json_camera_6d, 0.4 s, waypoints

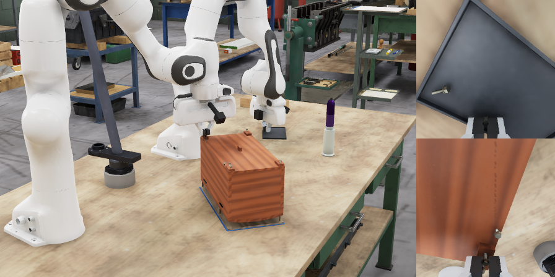R -9 -23 1842, 1 95 32, -88 16 -45, 6. L 238 -42 2453, 0 95 31, 50 27 -82, 3. Camera 757, -1 -95 -32
{"right": {"position": [-0.009, -0.023, 1.842], "rotation": [0.476, 0.273, -0.836, -0.879, 0.159, -0.449], "gripper": 0.006}, "left": {"position": [0.238, -0.042, 2.453], "rotation": [0.864, -0.160, 0.477, 0.503, 0.267, -0.822], "gripper": 0.003}}

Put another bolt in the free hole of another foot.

{"right": {"position": [-0.009, -0.020, 1.843], "rotation": [0.476, 0.273, -0.836, -0.879, 0.159, -0.449], "gripper": 0.000}, "left": {"position": [0.238, -0.042, 2.453], "rotation": [0.864, -0.160, 0.477, 0.503, 0.267, -0.822], "gripper": 0.000}}
